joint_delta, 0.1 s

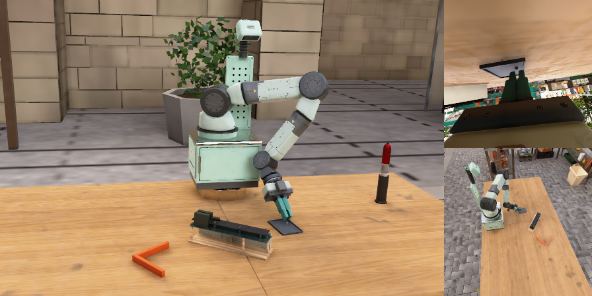R joints -65 73 -17 141 23 -68 38, 329 158 31, 75 16 -64, -20 98 0, 6. Camera 1820 -398 693, -94 20 -26, 20 98 3

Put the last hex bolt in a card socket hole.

R500512504492505497501502
